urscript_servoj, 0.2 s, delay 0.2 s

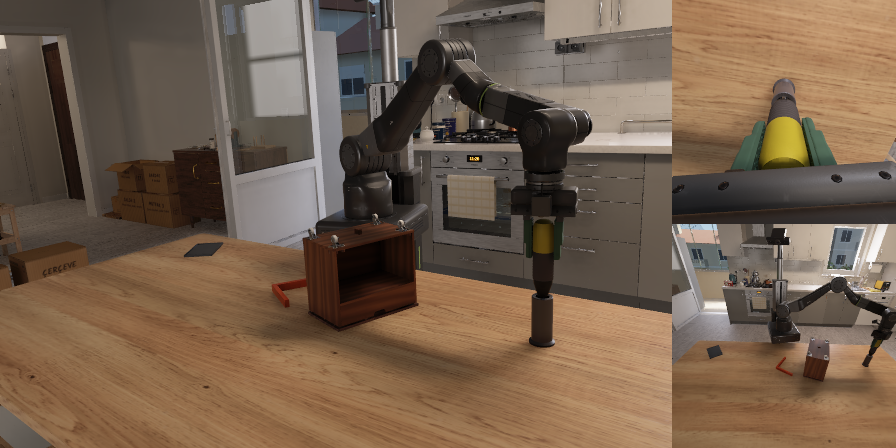R joints -57 64 41 0 76 57, 498 552 184, 0 0 -100, 0 100 0, 38. Torso joints 495. Base. Camera 1569 683 503, -86 -45 -23, -45 89 -7
servoj([-0.9877, 1.1175, 0.7088, -0.0007, 1.3274, 0.9880])
rq_move(168)
set_torso([0.495])
set_base([0.000, 0.000, 0.0000])

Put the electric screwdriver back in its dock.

servoj([-0.9879, 1.1199, 0.7126, -0.0006, 1.3214, 0.9877])
rq_move(253)
